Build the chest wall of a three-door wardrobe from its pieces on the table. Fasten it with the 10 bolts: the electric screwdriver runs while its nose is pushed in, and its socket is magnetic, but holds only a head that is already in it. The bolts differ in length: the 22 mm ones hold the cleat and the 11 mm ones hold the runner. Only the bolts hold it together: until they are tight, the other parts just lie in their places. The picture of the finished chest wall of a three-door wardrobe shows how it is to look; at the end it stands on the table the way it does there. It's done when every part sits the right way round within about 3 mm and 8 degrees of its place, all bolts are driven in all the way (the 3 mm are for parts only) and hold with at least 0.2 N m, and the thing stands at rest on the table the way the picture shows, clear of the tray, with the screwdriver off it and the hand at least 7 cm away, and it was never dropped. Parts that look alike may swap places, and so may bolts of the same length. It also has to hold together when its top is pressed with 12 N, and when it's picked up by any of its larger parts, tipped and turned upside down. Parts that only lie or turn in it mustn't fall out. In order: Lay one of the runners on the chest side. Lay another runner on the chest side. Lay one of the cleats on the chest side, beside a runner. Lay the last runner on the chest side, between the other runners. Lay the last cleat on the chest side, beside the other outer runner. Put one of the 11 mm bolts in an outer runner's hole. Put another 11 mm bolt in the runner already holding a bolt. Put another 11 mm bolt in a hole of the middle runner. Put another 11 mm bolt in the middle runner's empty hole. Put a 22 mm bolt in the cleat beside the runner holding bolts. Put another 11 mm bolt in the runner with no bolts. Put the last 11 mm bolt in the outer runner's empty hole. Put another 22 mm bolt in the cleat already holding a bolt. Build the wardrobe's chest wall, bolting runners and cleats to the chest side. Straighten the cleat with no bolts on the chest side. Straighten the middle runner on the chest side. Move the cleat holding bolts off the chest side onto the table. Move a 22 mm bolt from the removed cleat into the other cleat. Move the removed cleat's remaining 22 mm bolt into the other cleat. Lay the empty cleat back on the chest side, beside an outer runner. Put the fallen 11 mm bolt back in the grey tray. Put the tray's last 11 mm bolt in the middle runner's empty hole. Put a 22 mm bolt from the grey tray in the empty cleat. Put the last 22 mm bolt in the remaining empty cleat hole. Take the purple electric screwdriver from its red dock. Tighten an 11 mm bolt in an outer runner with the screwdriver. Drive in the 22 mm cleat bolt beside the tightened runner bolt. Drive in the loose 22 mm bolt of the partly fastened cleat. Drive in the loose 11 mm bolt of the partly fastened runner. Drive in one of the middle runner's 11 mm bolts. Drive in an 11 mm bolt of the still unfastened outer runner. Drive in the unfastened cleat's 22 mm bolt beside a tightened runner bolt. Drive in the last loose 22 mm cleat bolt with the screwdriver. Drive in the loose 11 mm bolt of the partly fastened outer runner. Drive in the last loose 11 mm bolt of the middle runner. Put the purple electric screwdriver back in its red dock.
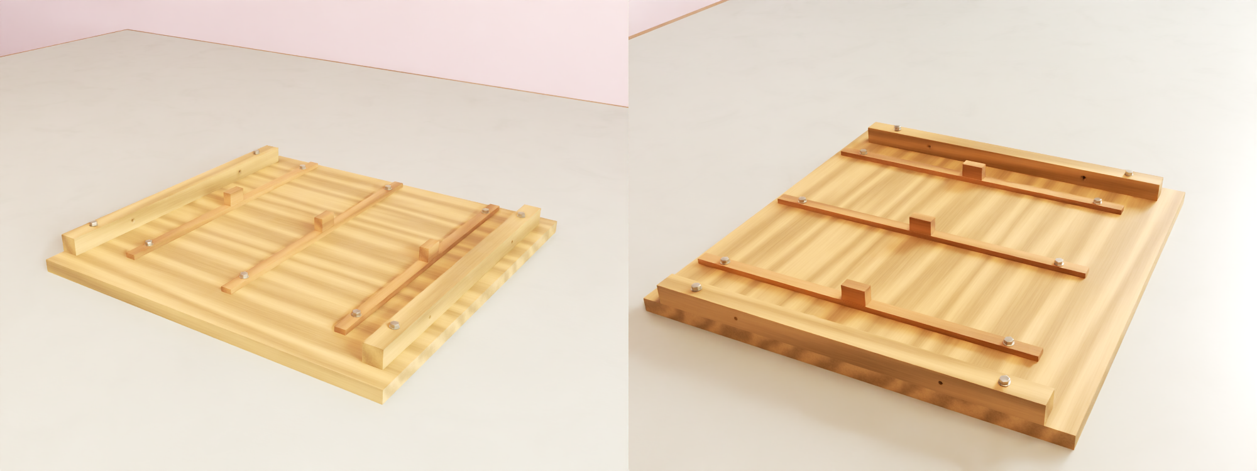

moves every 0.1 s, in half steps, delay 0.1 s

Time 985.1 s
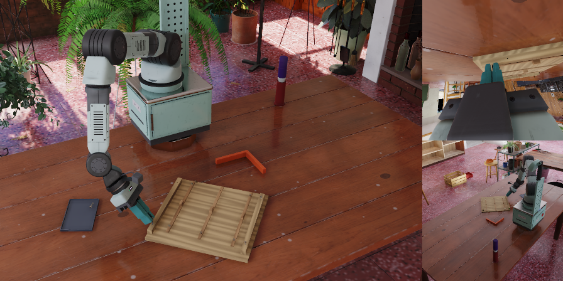C532 R458756541560578483527500596006e427638588

hold
hold
hold
hold
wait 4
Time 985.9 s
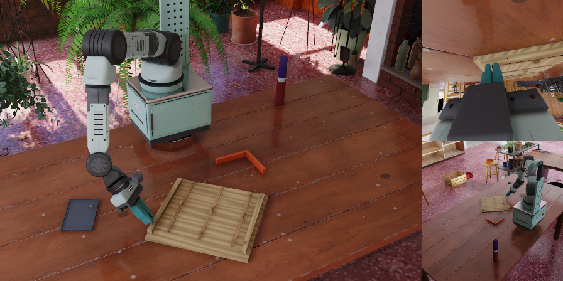C532 R458756541560578483527500596006e427638588

R498500500
R498498502
R500496502
hold
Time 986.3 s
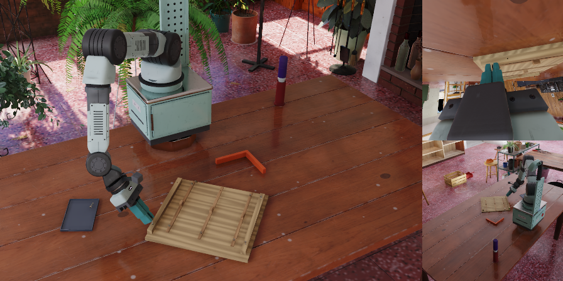C532 R457756541560578483527500596006e427637588

R500498500
hold
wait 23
R500498500500504498500
R500496500500506496500
